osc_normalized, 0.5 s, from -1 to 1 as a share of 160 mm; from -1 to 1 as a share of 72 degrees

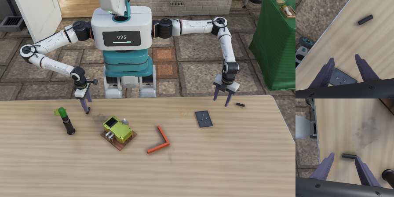R 312 -235 45, 0 0 -100, 99 -15 0, 64. L 332 567 77, 0 -1 -100, 65 76 0, 64. Base. Camera 1278 155 1173, -67 -2 -75, 1 100 -3

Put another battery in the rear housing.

[0.000, 0.000, 0.000, 0.000, 0.000, 0.000, 0.00, -0.175, 0.660, -0.089, -0.003, 0.002, 0.210, 0.00, 0.000, 0.000, 0.000]
